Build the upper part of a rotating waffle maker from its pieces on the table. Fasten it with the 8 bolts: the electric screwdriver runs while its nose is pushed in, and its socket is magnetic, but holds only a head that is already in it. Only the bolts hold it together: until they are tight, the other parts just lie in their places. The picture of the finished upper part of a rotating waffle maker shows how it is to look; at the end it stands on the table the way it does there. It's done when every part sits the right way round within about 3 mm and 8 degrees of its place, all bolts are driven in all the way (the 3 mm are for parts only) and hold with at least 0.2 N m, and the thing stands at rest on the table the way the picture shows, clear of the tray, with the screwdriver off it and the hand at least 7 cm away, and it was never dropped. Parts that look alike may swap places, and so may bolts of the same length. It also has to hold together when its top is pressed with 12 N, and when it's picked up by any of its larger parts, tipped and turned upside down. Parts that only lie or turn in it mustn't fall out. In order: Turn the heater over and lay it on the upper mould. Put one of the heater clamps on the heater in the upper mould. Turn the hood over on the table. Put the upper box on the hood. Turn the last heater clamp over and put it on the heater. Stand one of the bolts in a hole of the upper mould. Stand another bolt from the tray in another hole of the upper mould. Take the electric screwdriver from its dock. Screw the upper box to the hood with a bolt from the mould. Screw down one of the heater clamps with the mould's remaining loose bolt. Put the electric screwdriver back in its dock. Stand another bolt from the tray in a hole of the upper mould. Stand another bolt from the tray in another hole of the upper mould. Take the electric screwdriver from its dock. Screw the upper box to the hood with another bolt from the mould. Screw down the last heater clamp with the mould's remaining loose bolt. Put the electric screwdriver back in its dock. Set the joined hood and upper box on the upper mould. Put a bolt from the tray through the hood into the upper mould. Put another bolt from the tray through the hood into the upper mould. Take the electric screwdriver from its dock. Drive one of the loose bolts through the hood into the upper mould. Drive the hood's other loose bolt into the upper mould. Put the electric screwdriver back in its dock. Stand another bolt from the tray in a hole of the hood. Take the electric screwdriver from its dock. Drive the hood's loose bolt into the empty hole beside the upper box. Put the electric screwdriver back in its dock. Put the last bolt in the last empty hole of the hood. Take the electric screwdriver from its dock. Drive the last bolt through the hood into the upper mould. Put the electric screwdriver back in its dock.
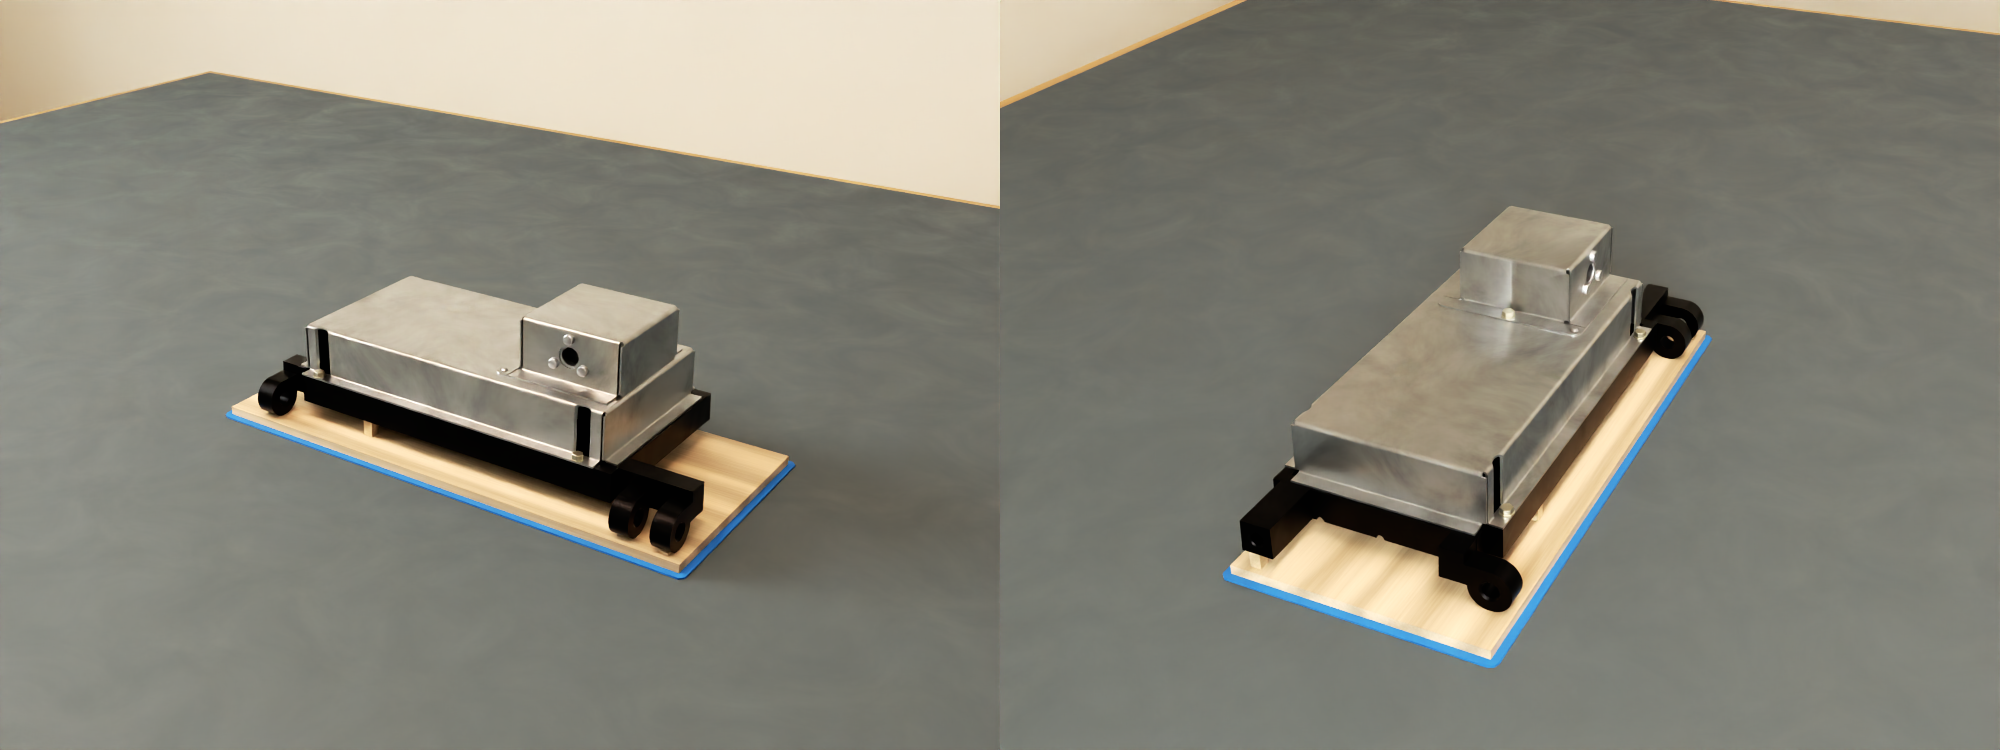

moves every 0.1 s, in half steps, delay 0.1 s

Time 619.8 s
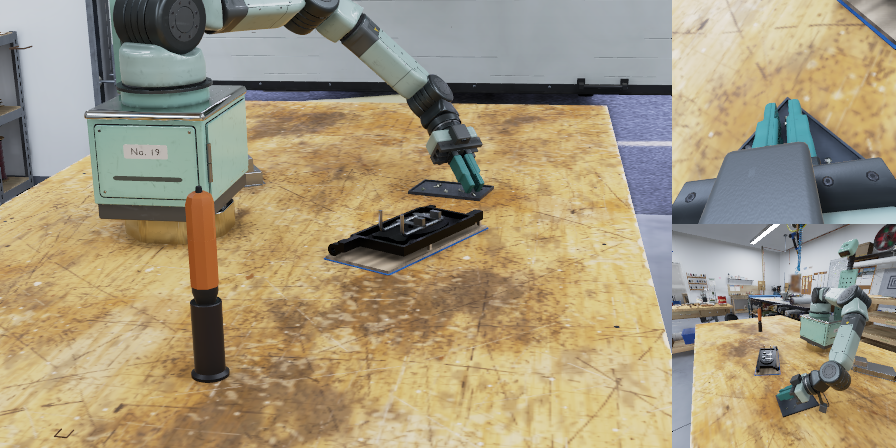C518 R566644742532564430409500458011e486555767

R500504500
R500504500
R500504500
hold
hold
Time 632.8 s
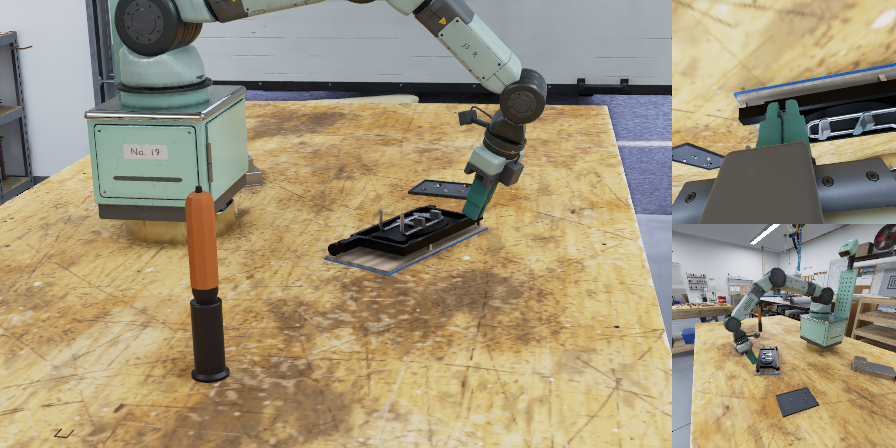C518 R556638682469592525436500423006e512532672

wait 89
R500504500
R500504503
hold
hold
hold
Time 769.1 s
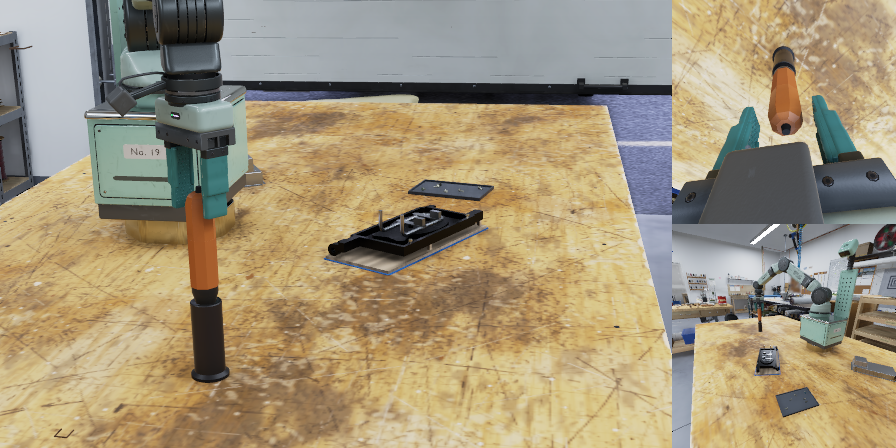C518 R458599550499600499566500425056e441502621

R502534501
R502522501
R500512500
hold
hold
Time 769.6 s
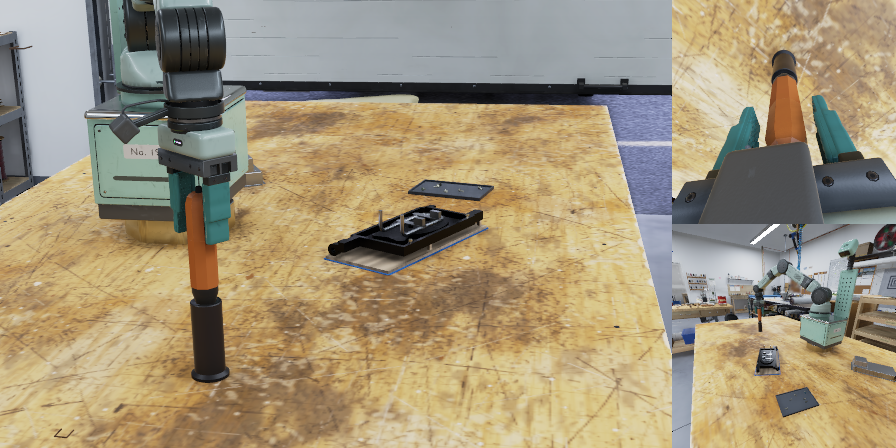C518 R459603550499600499566500425056e441505620

R500498500500500500460
R500498500500500500460
R500500500500500500460
R500500500500500500460
hold
hold
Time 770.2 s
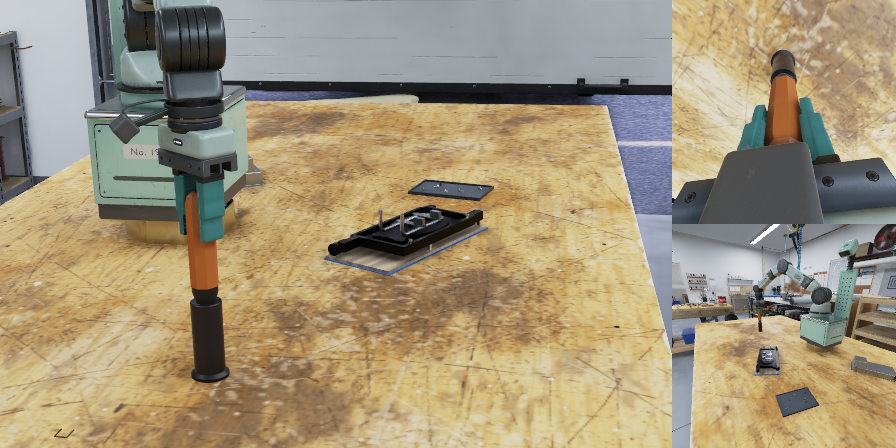C518 R459603550500600499566499425032e441505620

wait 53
R500496500
R500488500
R500472500
R500452500
R500436500
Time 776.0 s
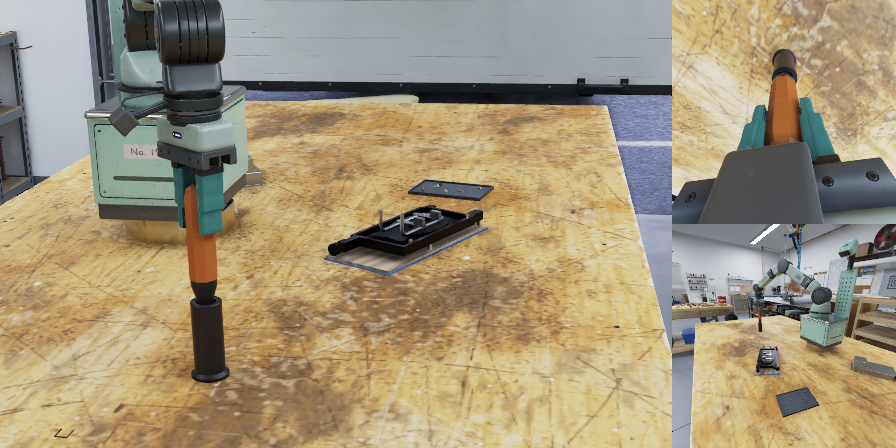C518 R459596550499600499566500425032e441503621

R501432498
R501430498
R501430498
R503432503500498500500
R511434512500494500500
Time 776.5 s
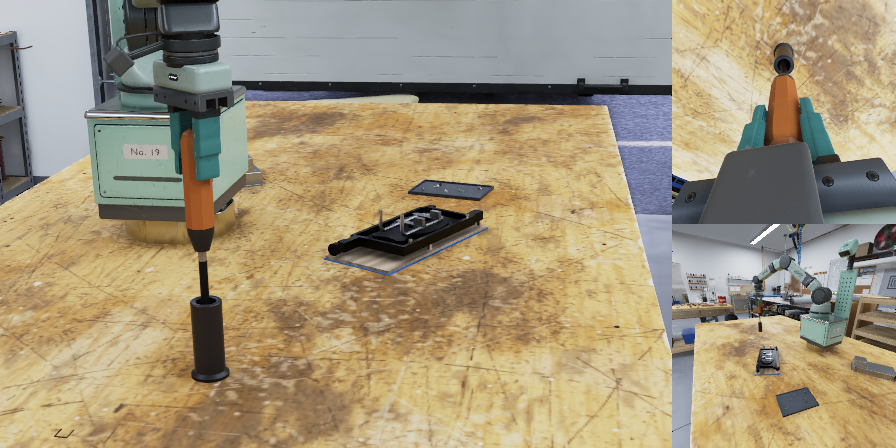C518 R459578551499600499567500426032e440496626

R523444529500488500500
R536456553500478500500
R547468569500472500500
R554478583500468500500
R557486588503466500500
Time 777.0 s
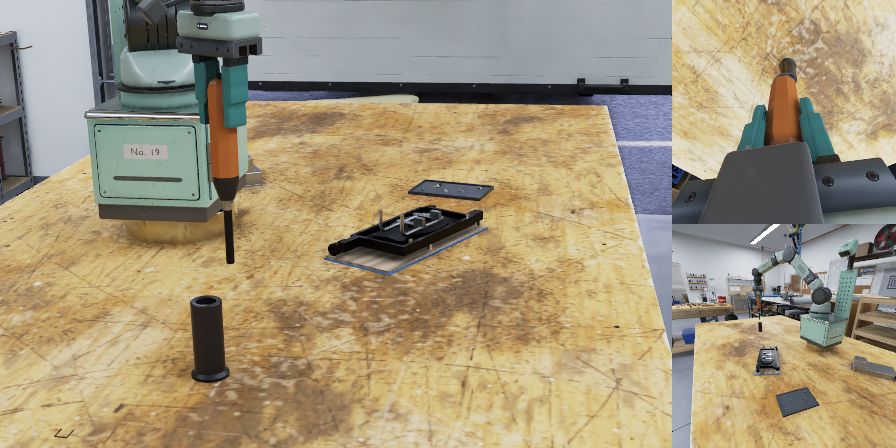C518 R469570565499600499580500441032e442485637

R557488588503466500500
R555490587500464500500
R554494589500464500500
R557496591500464500500
R562498592501466498500
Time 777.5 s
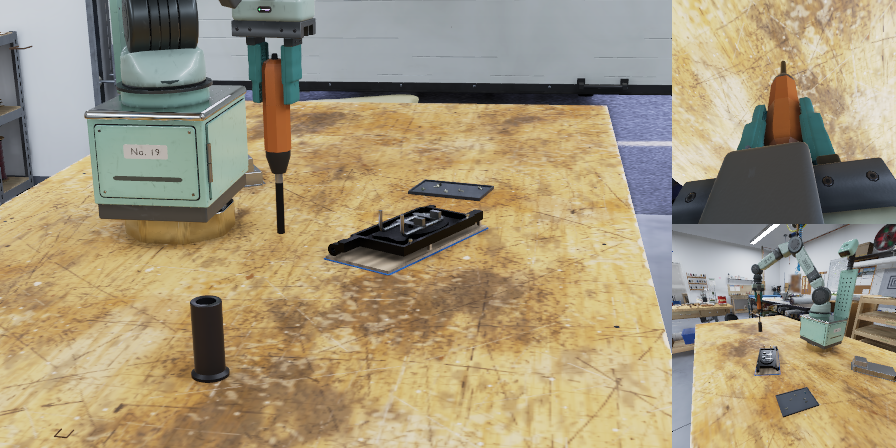C518 R486569590499600499596500472032e444476650

R560498591501466498500
R561502589502466501500
R559504585502466501500
R560508588500464500500
R560508588501464498500
